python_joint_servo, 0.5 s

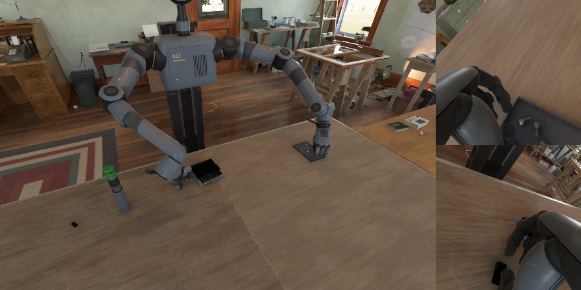R joints 60 48 -77 73 116 -81 -113, 513 -196 15, 0 0 -100, -79 62 0, 8, tips 17 30 108, 25 64 109, 6 44 75, -13 40 67. L joints 43 73 -67 68 123 -33 -49, 595 480 24, 0 -1 -100, -87 49 0, 5, tips 17 -31 108, 25 -61 109, 6 -44 75, -13 -40 67. Torso joints 665. Base. Camera 1181 -288 722, -74 30 -60, 38 92 -2
right.servo_j([1.047, 0.830, -1.351, 1.280, 2.028, -1.406, -1.980])
right.gripper.move(0.008)
right.move_thumb(0.017, 0.030, 0.108)
right.move_index(0.025, 0.064, 0.109)
right.move_middle(0.006, 0.044, 0.075)
right.move_ring(-0.013, 0.040, 0.067)
left.servo_j([0.756, 1.282, -1.175, 1.184, 2.145, -0.581, -0.860])
left.gripper.move(0.005)
left.move_thumb(0.017, -0.031, 0.108)
left.move_index(0.025, -0.061, 0.109)
left.move_middle(0.006, -0.044, 0.075)
left.move_ring(-0.013, -0.040, 0.067)
torso.move(0.665)
base.move(0.000, 0.000, 0.000)

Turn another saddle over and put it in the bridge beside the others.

right.servo_j([1.036, 0.817, -1.352, 1.264, 2.018, -1.396, -1.991])
right.move_thumb(0.017, 0.029, 0.108)
right.move_ring(-0.013, 0.041, 0.067)
left.gripper.move(0.004)
left.move_thumb(0.017, -0.032, 0.108)
